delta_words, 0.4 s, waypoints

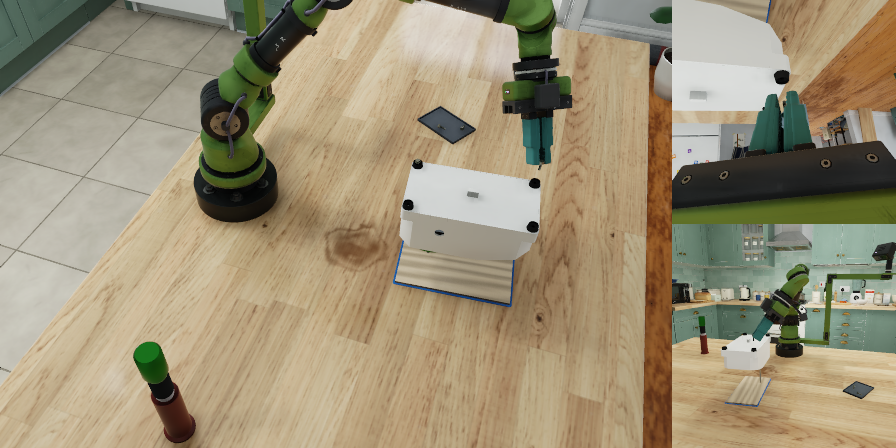R 329 657 746, 10 81 -58, 98 0 18, 8. Camera 904, 0 74 67, 100 0 0

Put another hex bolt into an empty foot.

R down 4 near 1 tipaway 0 close 3
